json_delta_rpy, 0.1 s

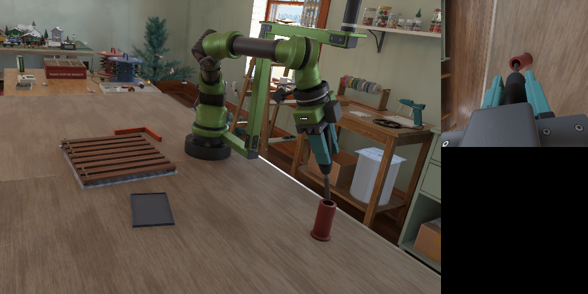R 27 559 223, -41 16 -90, 86 38 -33, 32. Camera 584 1042 476, -49 -80 -36, -87 48 11

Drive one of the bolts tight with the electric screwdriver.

{"arm": {"position": {"x": 8.6, "y": -0.3, "z": -0.1}, "grip": 0.00}}
